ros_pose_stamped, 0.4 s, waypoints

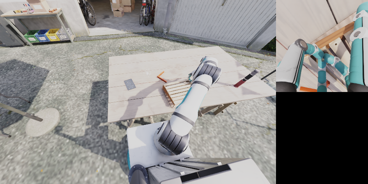R 550 -513 839, -1 0 -100, -8 100 0, 0, tips 0 -8 131, 100 -32 140, 5 7 133, -4 6 132, -97 -32 141. Base. Head -11 55. Camera 14 170 1573, 57 -11 -82, -18 -98 0
pose: {position: {x: 0.5504, y: -0.5126, z: 0.8390}, orientation: {x: 0.039, y: -0.999, z: -0.001, w: 0.004}}
gripper: {position: 0.0002}
thumb: {thumb_x: 0.0000, thumb_y: -0.0077, thumb_z: 0.1312}
index: {index_x: 0.0996, index_y: -0.0324, index_z: 0.1402}
middle: {middle_x: 0.0051, middle_y: 0.0073, middle_z: 0.1325}
ring: {ring_x: -0.0045, ring_y: 0.0063, ring_z: 0.1322}
little: {little_x: -0.0971, little_y: -0.0318, little_z: 0.1408}
base: {forward: 0.0000, left: 0.0000, turn_left: 0.000}
head: {pan: -0.185, tilt: 0.954}

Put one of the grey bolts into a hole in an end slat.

pose: {position: {x: 0.5502, y: -0.5120, z: 0.8362}, orientation: {x: 0.039, y: -0.999, z: -0.002, w: 0.005}}
gripper: {position: 0.0006}
thumb: {thumb_x: 0.0000, thumb_y: -0.0065, thumb_z: 0.1304}
index: {index_x: 0.1038, index_y: -0.0338, index_z: 0.1368}
middle: {middle_x: 0.0026, middle_y: 0.0058, middle_z: 0.1308}
ring: {ring_x: -0.0020, ring_y: 0.0053, ring_z: 0.1311}
little: {little_x: -0.0970, little_y: -0.0318, little_z: 0.1409}
base: {forward: 0.0000, left: 0.0001, turn_left: 0.000}
